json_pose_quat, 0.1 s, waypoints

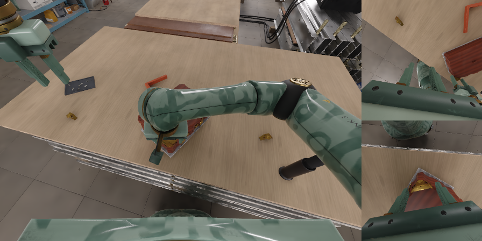R 375 40 104, 15 1 -99, -4 100 1, 68. L 451 320 291, 0 0 -100, 17 -98 0, 39. Base. Head 0 56. Camera 168 0 527, 56 0 -83, 0 -100 0
{"right": {"position": [0.375, 0.040, 0.104], "rotation": [0.073, -0.018, 0.997, 0.005], "gripper": 0.068}, "left": {"position": [0.451, 0.320, 0.291], "rotation": [0.002, 0.996, 0.088, -0.002], "gripper": 0.039}, "base": [0.000, 0.000, 0.000], "head": [0.001, 0.978]}

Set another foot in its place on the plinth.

{"right": {"position": [0.374, 0.040, 0.112], "rotation": [0.073, -0.021, 0.997, 0.000]}, "left": {"rotation": [0.008, 0.996, 0.086, 0.001]}, "head": [0.011, 0.969]}
